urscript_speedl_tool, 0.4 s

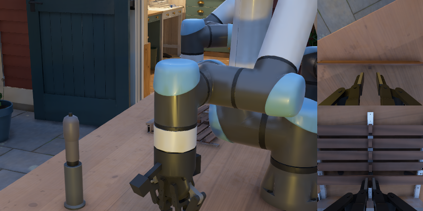R 115 454 1445, 1 100 -1, -49 -1 -87, 7. L 34 447 733, 1 100 0, -69 0 72, 28. Camera 513, 0 29 96, 100 -1 0

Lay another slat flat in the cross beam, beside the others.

speedl(in_tool([0.000, -0.001, 0.006, 0.00, 0.00, 0.00]), a=5) # right
rq_move(255) # right
speedl(in_tool([0.000, 0.000, 0.000, 0.00, 0.00, 0.00]), a=5) # left
rq_move(172) # left
